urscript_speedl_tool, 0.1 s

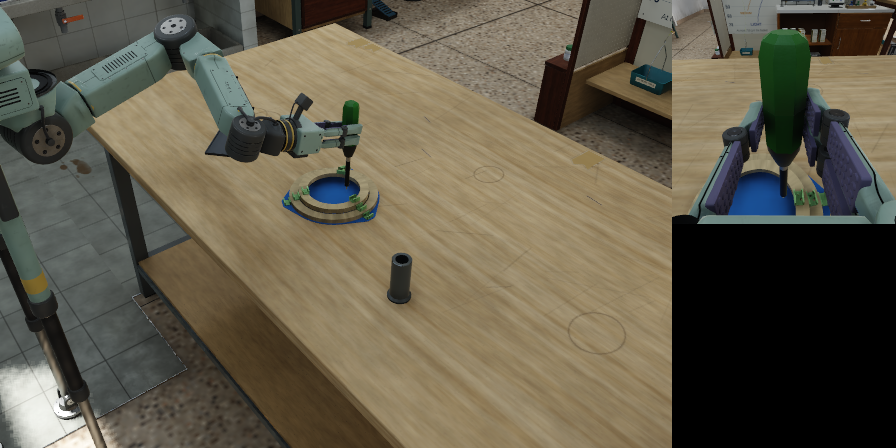R 23 728 1237, 80 24 55, 56 0 -83, 33. Base. Camera 927, 0 62 78, 100 0 0

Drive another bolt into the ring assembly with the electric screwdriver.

speedl(in_tool([0.005, 0.006, 0.000, 0.03, 0.02, 0.00]), a=5)
rq_move(213)
set_base([0.000, 0.000, 0.00])
